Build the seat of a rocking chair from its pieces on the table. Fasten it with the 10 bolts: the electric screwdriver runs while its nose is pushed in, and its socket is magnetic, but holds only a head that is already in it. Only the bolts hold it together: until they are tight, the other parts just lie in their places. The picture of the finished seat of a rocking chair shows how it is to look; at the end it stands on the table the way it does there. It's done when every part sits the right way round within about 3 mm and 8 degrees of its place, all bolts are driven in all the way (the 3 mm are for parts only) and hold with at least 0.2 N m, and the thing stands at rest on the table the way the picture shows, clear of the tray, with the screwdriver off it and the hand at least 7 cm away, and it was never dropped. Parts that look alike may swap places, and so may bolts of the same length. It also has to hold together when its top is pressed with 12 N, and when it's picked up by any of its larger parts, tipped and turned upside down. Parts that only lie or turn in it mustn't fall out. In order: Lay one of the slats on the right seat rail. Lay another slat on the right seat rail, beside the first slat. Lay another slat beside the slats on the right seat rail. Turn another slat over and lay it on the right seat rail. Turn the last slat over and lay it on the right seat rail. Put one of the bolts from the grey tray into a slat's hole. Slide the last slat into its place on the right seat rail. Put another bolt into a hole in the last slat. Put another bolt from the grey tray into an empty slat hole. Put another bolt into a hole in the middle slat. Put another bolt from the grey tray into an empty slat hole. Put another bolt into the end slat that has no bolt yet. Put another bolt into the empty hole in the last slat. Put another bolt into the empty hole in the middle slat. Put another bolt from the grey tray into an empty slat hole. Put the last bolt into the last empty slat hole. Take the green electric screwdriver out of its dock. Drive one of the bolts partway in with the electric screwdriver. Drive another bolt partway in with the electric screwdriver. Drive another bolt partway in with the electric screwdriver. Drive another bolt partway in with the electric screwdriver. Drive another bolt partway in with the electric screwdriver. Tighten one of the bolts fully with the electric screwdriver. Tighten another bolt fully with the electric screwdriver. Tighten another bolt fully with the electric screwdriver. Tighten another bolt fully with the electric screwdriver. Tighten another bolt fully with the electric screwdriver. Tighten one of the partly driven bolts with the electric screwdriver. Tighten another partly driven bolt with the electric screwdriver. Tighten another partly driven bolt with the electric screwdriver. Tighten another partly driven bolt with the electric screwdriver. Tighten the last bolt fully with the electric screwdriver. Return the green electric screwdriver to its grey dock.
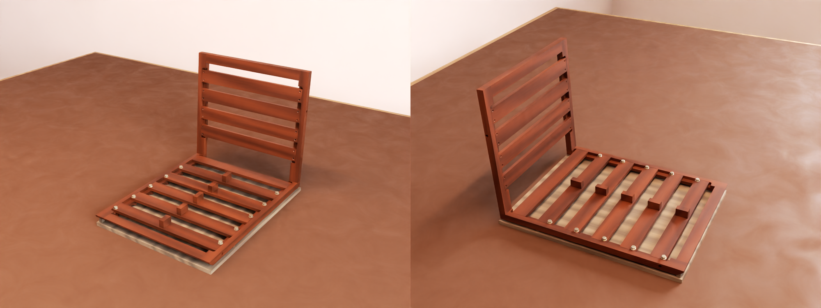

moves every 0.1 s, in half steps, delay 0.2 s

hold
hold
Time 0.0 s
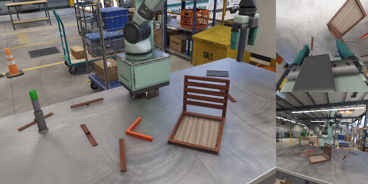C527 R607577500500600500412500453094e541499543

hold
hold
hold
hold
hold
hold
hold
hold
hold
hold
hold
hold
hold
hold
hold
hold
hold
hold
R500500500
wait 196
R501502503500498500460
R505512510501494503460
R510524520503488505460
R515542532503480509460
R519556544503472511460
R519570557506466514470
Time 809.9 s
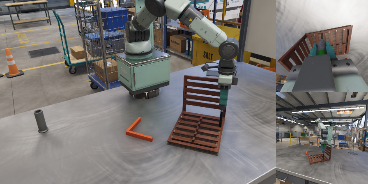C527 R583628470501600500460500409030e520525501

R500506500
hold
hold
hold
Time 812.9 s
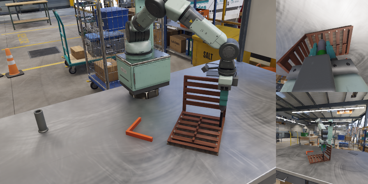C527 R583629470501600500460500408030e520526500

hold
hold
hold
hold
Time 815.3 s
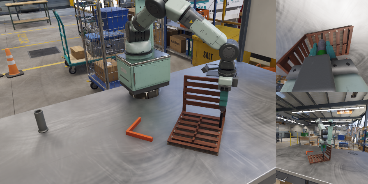C527 R583629470501600500460500408030e520527500

R499498502
R500500500500500500500
hold
hold
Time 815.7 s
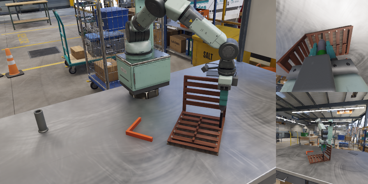C527 R583629470501600499460500408030e520526501

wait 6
R499502497503500499500
R496502492508500496500
R494502486513500494500
R488506477520500490500
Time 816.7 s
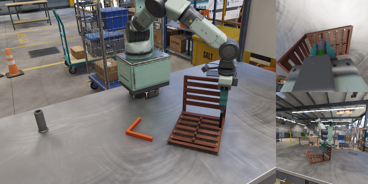C527 R583629470501600500460501408030e520526500

R485508470527500488500
R484510465530500486500
R484512465529500488500
R485514468527500488500
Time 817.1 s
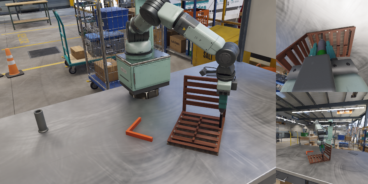C527 R580629465508598516461518410030e513535494

R485514470525500489500
R487512475520500492500
R491506482512500495500
R495500490504500499500
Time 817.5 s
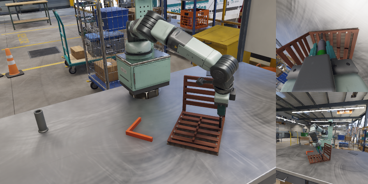C527 R577631458518591538464542417030e510550488

R501492498
R503486503497500501500
R506484508493500502500
R509482518488500505500
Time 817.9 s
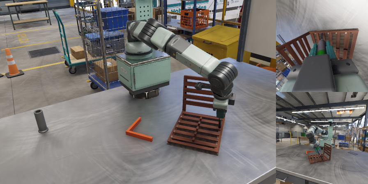C527 R576631456520588543464547419030e511555488

R512480529480500508500
R515482537475500511500e498430520
R518482542473500512500
R519484546473500512500
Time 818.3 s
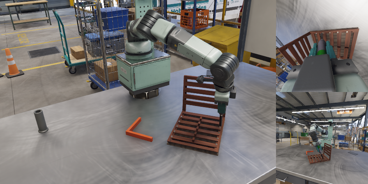C527 R578628460516593534463538415030e510545490

R517488543475500513500
R517492537477500512500
R517494533480500508500
R513496525484500505500
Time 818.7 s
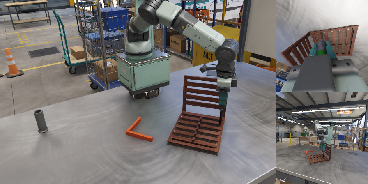C527 R582625469507599514460516410030e514530496

R510498520488500505500
R509500518492500504500
R505502510497500503500
R503500505497500501500
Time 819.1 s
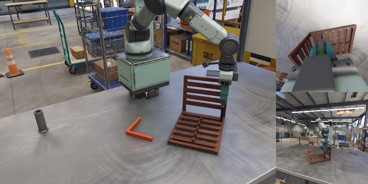C527 R585625475502600501460502408030e520523502

hold
hold
hold
hold
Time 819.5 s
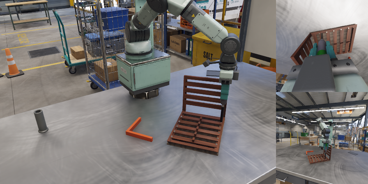C527 R586625477501600499460500408030e522522504

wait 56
R501498503
R504498508
R505500510
R505500510
R503498509
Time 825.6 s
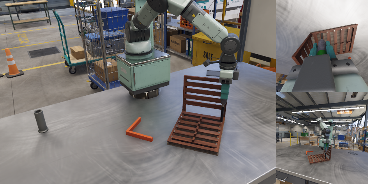C527 R586625478501600499460500408030e522522504

R503500509
R503502509
R502502507
R501502504
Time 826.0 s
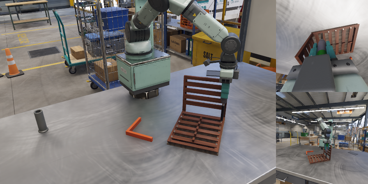C527 R587626480501600499460500408030e523521505

R501502503
R500502500
R501502498
R501504498
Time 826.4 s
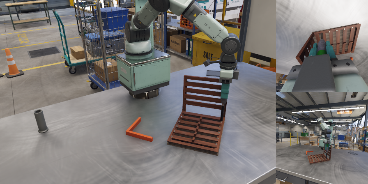C527 R587626481501600499460500408030e523521505

hold
hold
hold
R499500497
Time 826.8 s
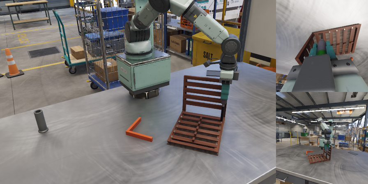C527 R587627480501600499460500408030e524522504

hold
hold
R499500497
hold
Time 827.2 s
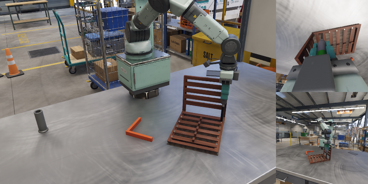C527 R587627480501600500460500408030e523522504

R497500497
hold
R498502499
R500506500
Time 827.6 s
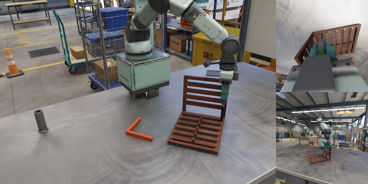C527 R587627480502600500460501408030e523522504

hold
R500508500
hold
hold
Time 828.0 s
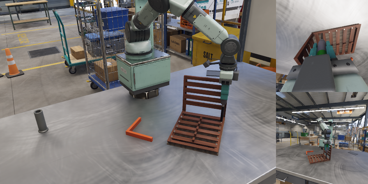C527 R587627480501600500460500408030e523522504

hold
hold
R500502500
R500500500
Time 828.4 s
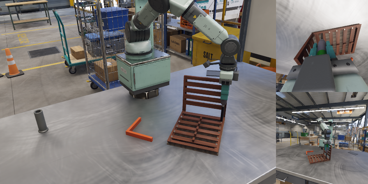C527 R587627480501600500460500408030e523522504

hold
hold
hold
hold
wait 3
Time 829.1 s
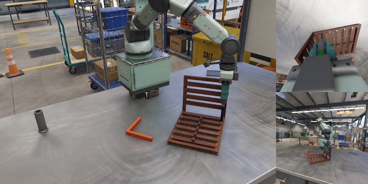C527 R587627480502600500460501408030e523522504

hold
R499500497
R499498497
R499496497
R501494498
R502494501
R499492502
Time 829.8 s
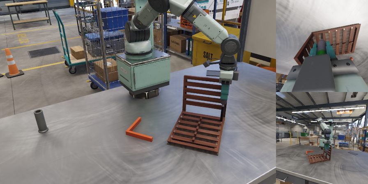C527 R587627480501600499460500409030e523522504

R498492499
R497496495
R497498491
R495498490
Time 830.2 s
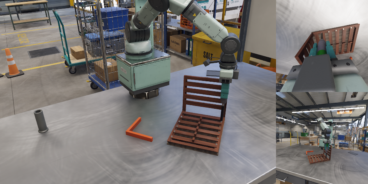C527 R587625480501600499460500408030e523521505

R495496490
R497496491
R498498493e494506494
hold
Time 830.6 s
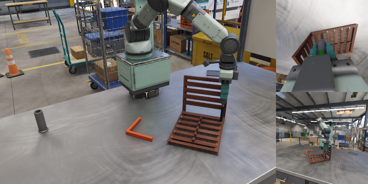C527 R586625478501600499460500408030e522521504

hold
hold
hold
hold
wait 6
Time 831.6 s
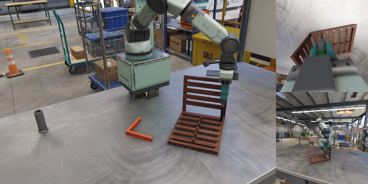C527 R586625477501600499460500408030e521522503

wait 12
R503498505
R505500510
R507500511
R506500508
R505500510
R505500510
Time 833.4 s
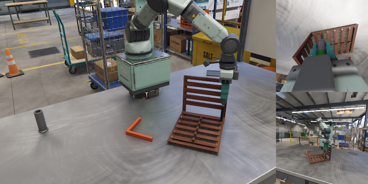C527 R586625478501600499460500408030e522522504

R503500509
R501502504
R500502500
R500504500
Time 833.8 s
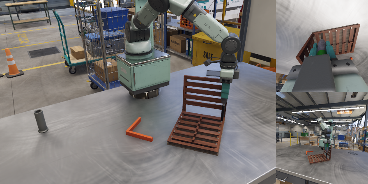C527 R588626480501600499460500408030e523521504

hold
R499502502
R500502500
R500502500
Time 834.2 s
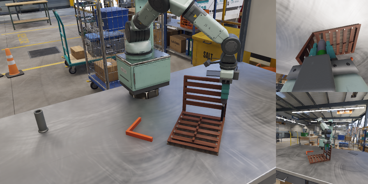C527 R588627480501600499460500408030e523522504

hold
R498500499
R499500497
hold
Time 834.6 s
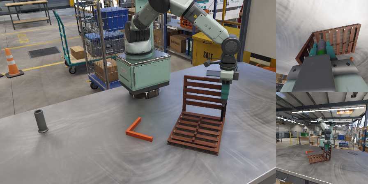C527 R587627481501600499460500408030e524522504

R499500497
R497500497
hold
R499502497
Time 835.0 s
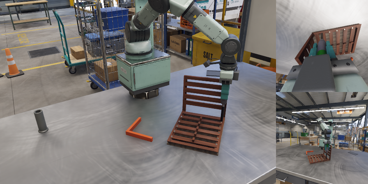C527 R587627480501600500460500408030e523522504

hold
R498504499
R498506499
R498508499
